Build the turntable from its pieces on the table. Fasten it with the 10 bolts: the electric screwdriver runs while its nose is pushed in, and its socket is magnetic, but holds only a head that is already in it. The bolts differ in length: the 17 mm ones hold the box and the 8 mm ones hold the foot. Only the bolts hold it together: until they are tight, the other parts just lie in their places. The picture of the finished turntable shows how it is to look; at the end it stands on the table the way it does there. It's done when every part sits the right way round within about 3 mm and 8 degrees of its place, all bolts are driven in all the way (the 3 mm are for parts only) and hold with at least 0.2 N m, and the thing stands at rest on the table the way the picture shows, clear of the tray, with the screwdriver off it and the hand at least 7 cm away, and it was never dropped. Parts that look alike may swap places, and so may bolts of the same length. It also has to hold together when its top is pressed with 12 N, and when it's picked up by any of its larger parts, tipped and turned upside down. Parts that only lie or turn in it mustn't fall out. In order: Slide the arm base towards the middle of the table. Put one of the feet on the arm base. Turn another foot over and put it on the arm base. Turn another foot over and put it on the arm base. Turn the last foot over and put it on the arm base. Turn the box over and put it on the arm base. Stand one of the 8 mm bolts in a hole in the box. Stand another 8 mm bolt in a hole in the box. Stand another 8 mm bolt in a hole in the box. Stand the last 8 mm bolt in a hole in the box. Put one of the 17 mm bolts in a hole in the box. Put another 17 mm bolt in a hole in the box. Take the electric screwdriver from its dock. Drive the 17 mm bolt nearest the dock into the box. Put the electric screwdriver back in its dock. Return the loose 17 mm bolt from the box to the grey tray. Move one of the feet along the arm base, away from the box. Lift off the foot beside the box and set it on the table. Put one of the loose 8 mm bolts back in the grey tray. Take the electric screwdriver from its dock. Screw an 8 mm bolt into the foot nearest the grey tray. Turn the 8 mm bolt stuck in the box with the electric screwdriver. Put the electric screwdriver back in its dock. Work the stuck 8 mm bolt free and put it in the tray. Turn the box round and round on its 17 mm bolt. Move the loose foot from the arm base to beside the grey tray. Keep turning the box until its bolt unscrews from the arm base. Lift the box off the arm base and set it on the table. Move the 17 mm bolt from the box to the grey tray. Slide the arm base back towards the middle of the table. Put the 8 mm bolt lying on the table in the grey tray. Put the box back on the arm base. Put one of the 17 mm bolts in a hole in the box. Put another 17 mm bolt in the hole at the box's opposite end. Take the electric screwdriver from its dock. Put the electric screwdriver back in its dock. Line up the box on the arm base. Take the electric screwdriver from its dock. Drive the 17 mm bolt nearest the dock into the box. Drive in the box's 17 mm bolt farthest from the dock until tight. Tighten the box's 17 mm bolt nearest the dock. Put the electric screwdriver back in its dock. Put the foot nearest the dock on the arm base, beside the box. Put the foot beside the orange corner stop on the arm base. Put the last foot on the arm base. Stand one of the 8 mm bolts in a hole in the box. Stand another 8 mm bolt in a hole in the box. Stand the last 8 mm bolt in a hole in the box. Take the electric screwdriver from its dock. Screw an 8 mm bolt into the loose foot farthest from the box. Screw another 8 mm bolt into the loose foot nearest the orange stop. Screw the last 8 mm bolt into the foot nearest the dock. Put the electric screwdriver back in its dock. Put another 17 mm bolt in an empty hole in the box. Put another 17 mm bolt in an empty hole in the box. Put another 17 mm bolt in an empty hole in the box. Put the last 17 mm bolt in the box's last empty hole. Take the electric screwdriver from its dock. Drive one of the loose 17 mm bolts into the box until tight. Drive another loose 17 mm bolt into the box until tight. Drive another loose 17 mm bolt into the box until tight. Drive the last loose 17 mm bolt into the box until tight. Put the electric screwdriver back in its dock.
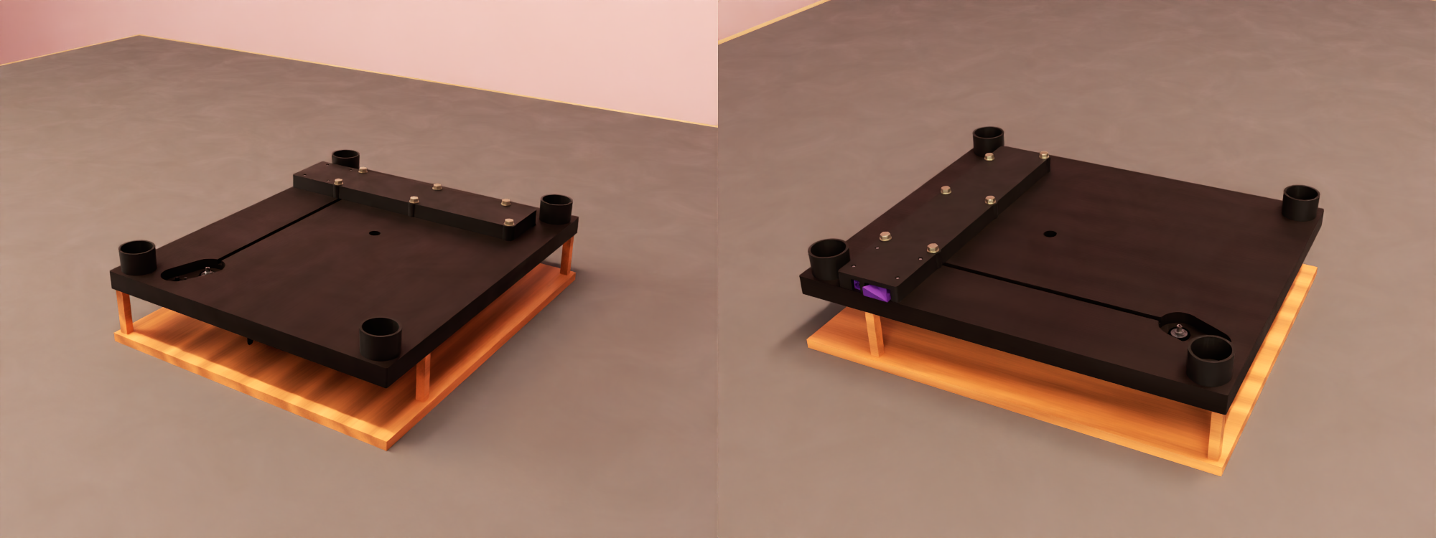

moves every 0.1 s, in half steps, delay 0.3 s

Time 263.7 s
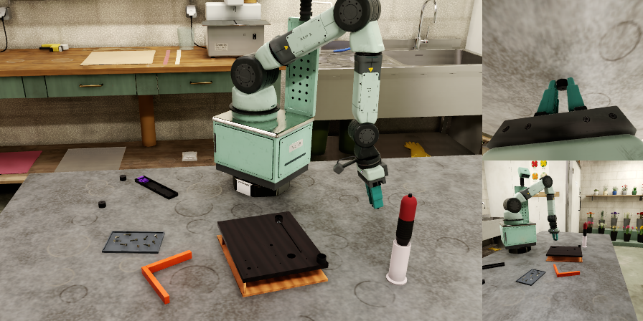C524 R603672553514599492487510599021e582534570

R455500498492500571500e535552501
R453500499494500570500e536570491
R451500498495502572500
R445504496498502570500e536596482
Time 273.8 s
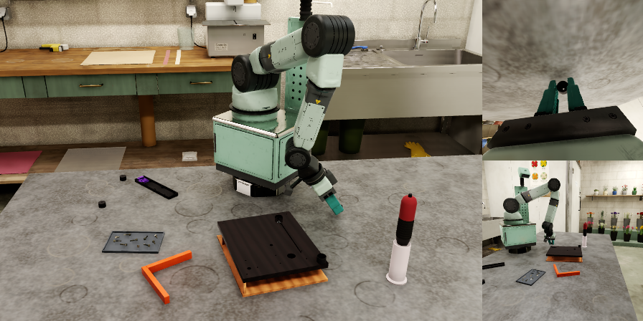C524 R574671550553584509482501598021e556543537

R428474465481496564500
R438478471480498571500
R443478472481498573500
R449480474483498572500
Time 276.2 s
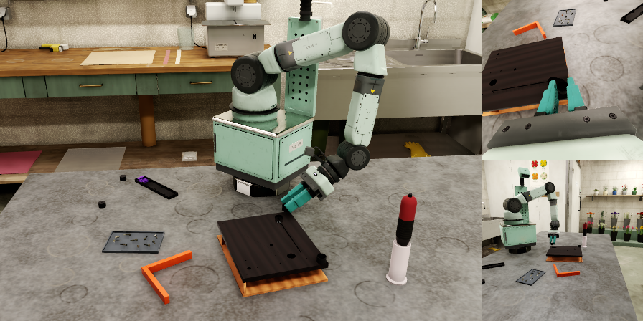C524 R536661531421557478473500596021e587548563

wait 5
R501504502
R501512502
R503518501
R503516501
R501512502
R501508502
hold
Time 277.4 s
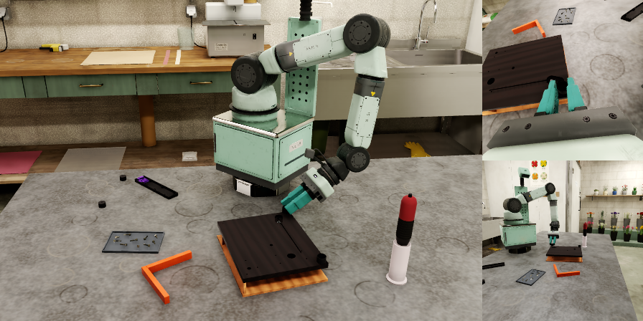C524 R536663531421557478473500596021e588551563

R502504499
hold
hold
hold
hold
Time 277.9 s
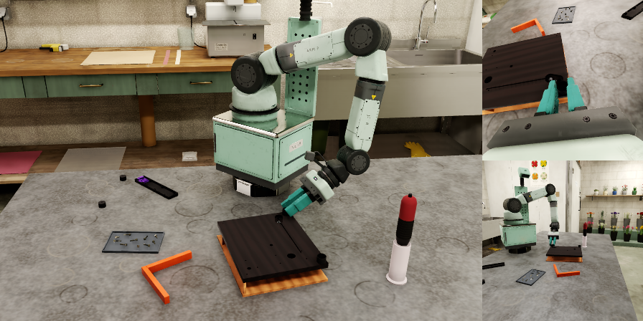C524 R536664531421556478473500596021e588552563

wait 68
R502502499
R503500501500498500515
R503498501500498500507
R500498500
hold
hold
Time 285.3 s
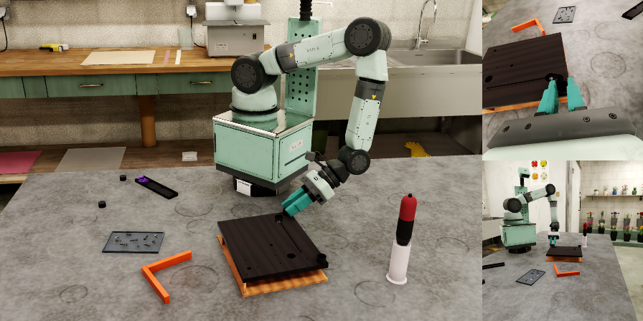C524 R536664532421556477472500596035e589552563

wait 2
R500498500
R500494500
R500486500
R499480498499502498500
R487472493500506496500
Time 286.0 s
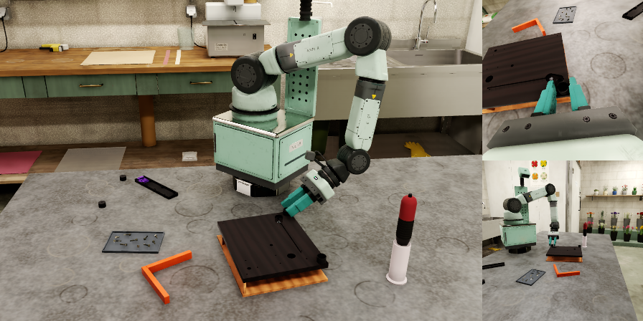C524 R536664531421557477472500596028e588551563

R469468485500512491514
R441478473499524482500
R422494464499534473500
R410504459498544471500
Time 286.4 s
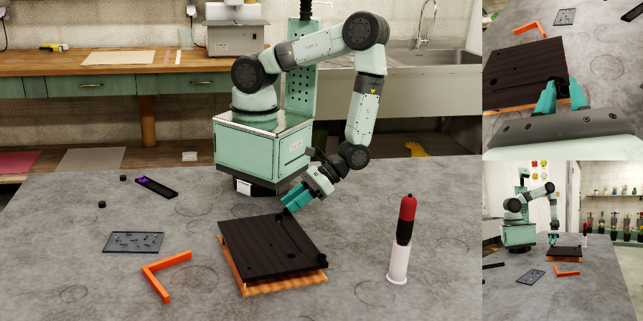C524 R535659531422558479474501597028e584545562

R408506455496550472500
R410506459497556474500
R408506462496560477500
R406508472495564482500
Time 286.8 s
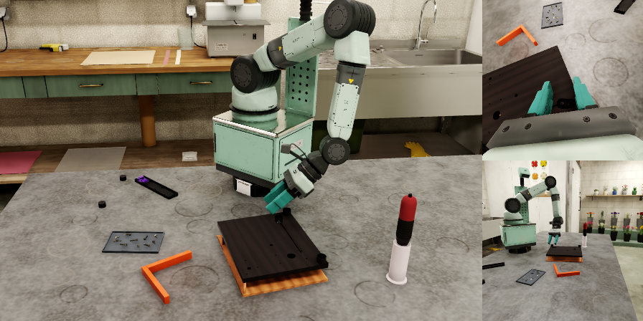C524 R519658523430571498501504600042e564538546

R400508478495568487500
R401506487494570494500
R399506492493574499500
R405508503491572505500
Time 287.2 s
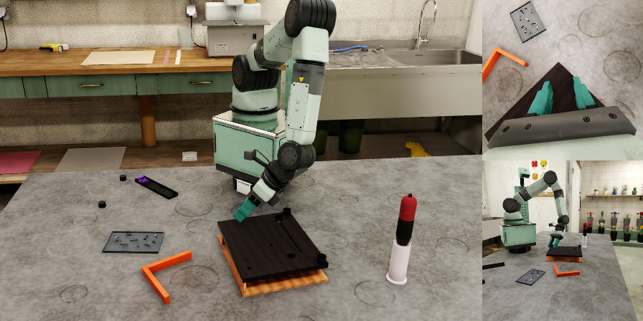C524 R500660516446581523544504590042e536537532

R404508508492572511500
R404510517491572517500
R406508521487570521500
R410506528485566527500
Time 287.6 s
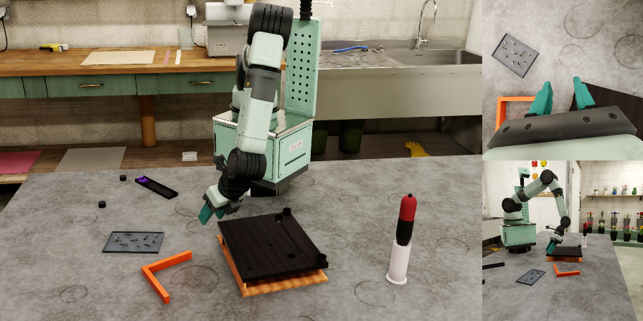C524 R480661516463583542583509556042e516542527

R414506530484564529500
R413506533481562531500
R415506536477560533500e477514497
R416506543475560537500
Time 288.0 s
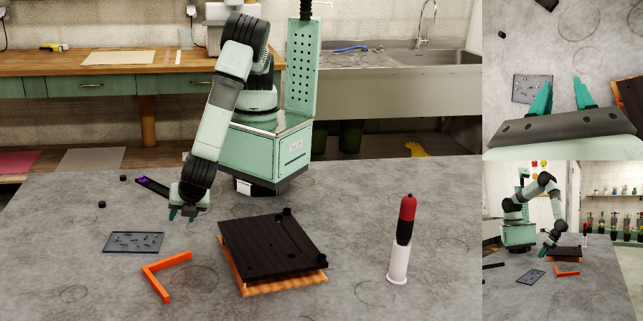C524 R460663520473582551596527508042e505547525

R422506541471556539500
R421506547467554539500
R422504549465552540500
R422504553464552538500
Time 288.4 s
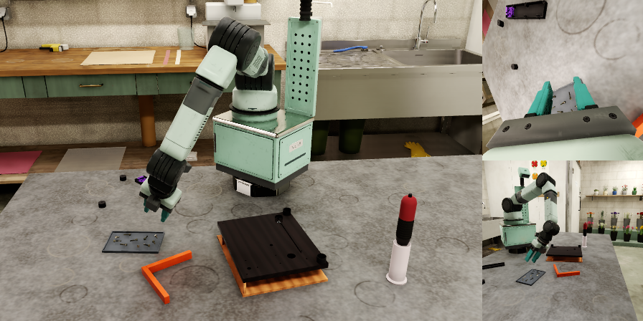C524 R443664528474584549580546462042e500550524

R426506553461548536500
R425506558456548536500
R428504559454546537500
R423504566453544535500
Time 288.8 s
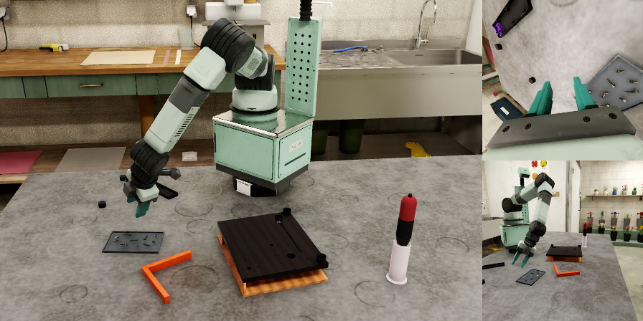C524 R427665538467586538544550426042e495550526

R423506566452540534500
R424508565455534530500
R431512562459528525500
R450520542472518516500
